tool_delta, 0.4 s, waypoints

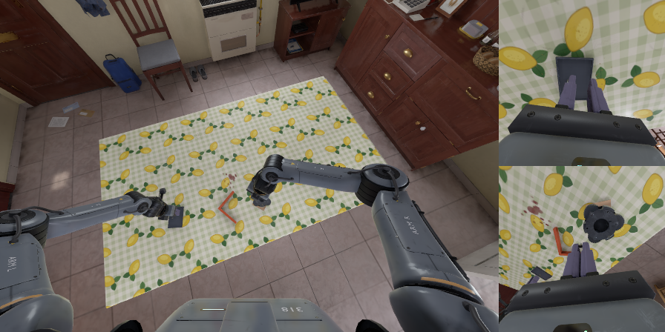R 26 790 161, -16 99 0, 87 14 -48, 6. L -403 925 92, 6 100 0, 100 -6 -8, 24. Base. Head 0 69. Camera 983, 0 93 36, 100 0 0

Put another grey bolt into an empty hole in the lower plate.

R503501509494505533494 L492471511506505512500 B500500500 E499500
